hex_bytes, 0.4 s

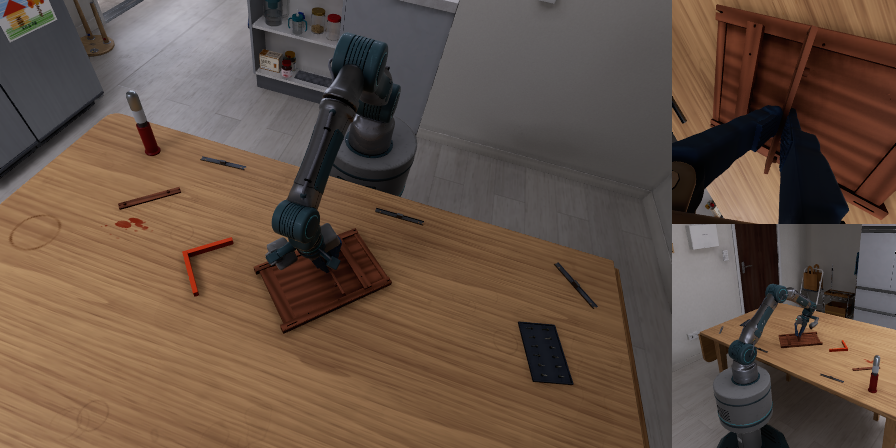R 50 842 518, 31 94 17, -83 35 -44, 4. Base. Camera 887, 7 79 61, 100 -9 0

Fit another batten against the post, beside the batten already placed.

7FD80B82A800800800FE9800800800
